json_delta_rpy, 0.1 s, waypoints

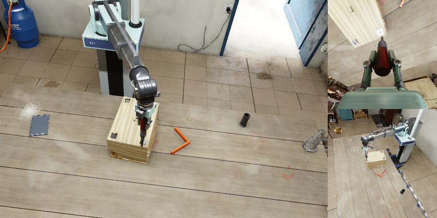R 799 353 339, 0 -2 -100, 41 91 -1, 31. Base. Camera 1569 442 1339, -66 -1 -75, -10 99 8

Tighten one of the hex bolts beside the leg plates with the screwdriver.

{"arm": {"position": {"x": 0.0, "y": 0.4, "z": -2.6}, "rotation": {"roll": 0.9, "pitch": -0.3, "yaw": -0.3}, "grip": 0.22}, "base": {"forward": 0.1, "left": -0.7, "turn_left": 0.0}}
